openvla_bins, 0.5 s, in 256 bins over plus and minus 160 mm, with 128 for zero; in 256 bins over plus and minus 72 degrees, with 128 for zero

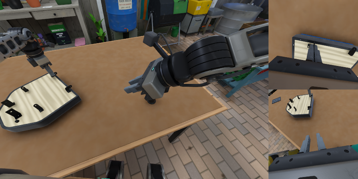R -11 -11 334, -67 21 71, 41 -69 59, 23. L -473 -91 597, 0 65 76, 77 49 -42, 1. Base. Head 4 50. Camera 488, 0 -64 -77

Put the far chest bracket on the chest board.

128 128 128 128 128 128 53 128 132 133 128 128 128 0 128 128 128 128 128
